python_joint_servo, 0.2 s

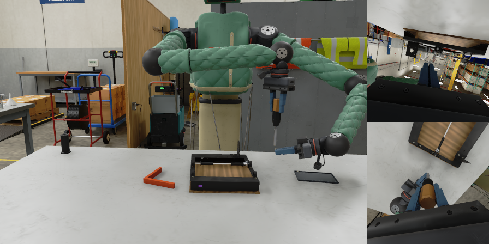R joints 78 9 -84 93 -103 95 -49, 711 205 282, 0 0 -100, -74 -67 0, 31. L joints 48 52 -73 86 148 -68 75, 710 221 109, -25 -94 -24, 97 -26 0, 2. Torso joints 787. Camera 1870 -38 475, -97 -10 -21, -10 99 0
right.servo_j([1.355, 0.154, -1.463, 1.620, -1.797, 1.654, -0.858])
right.gripper.move(0.031)
left.servo_j([0.839, 0.909, -1.278, 1.497, 2.584, -1.181, 1.303])
left.gripper.move(0.002)
torso.move(0.787)

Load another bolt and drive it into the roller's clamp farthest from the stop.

right.servo_j([1.353, 0.149, -1.465, 1.619, -1.799, 1.653, -0.854])
right.gripper.move(0.021)
left.gripper.move(0.000)
